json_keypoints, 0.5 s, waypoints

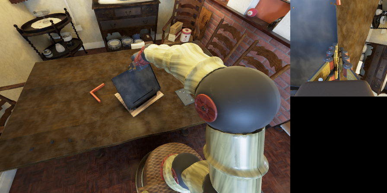R 661 133 989, 58 30 -76, 67 35 65, 1. Base. Camera 46 176 1524, 56 -13 -82, -22 -97 0
{"arm": {"points": [591.0, 97.0, 1080.0, 653.5, 129.7, 982.3, 667.7, 137.0, 996.2]}, "base": [0.0, 0.0, 0.000]}

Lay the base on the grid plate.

{"arm": {"points": [679.1, 145.4, 1017.5, 702.4, 157.2, 899.9, 719.4, 166.0, 905.9]}, "base": [0.0, -0.1, 0.000]}
